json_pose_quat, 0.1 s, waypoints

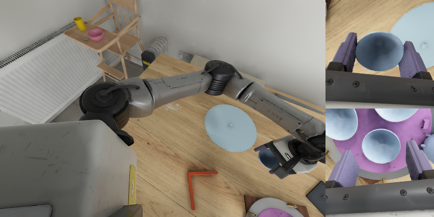R 580 -166 86, 11 -8 -99, -64 -77 -1, 76. L 538 100 168, -17 -3 -98, -26 97 1, 66. Base. Camera 165 66 636, 4 49 -87, 100 -8 0
{"right": {"position": [0.580, -0.166, 0.086], "rotation": [0.019, 0.938, -0.340, 0.068], "gripper": 0.076}, "left": {"position": [0.538, 0.100, 0.168], "rotation": [0.089, 0.131, -0.987, 0.005], "gripper": 0.066}, "base": [0.000, 0.000, 0.000]}

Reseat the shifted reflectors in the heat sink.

{"right": {"position": [0.579, -0.165, 0.086], "rotation": [0.022, 0.962, -0.259, 0.084]}, "left": {"position": [0.539, 0.099, 0.167], "gripper": 0.055}, "base": [0.000, 0.000, -0.001]}
